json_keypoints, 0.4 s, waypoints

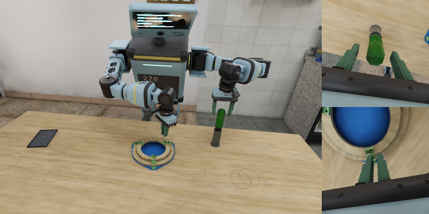R 476 82 79, -3 -3 -100, -75 -66 4, 10. L 428 352 196, 0 0 -100, 6 -100 0, 66. Base. Camera 1271 146 656, -88 -9 -47, -12 99 2
{"right": {"points": [480.0, 86.1, 198.7, 487.4, 92.2, 78.2, 465.2, 72.6, 79.5]}, "left": {"points": [427.7, 352.1, 316.0, 430.4, 309.1, 195.9, 425.4, 395.4, 196.0]}, "base": [0.0, 0.0, 0.000]}

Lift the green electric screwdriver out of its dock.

{"right": {"points": [492.3, -1.8, 207.8, 496.0, 5.4, 87.2, 477.0, -16.8, 88.9]}, "left": {"points": [427.1, 351.8, 278.3, 430.1, 308.8, 158.2, 425.1, 395.1, 158.3]}, "base": [-0.1, -0.1, 0.000]}
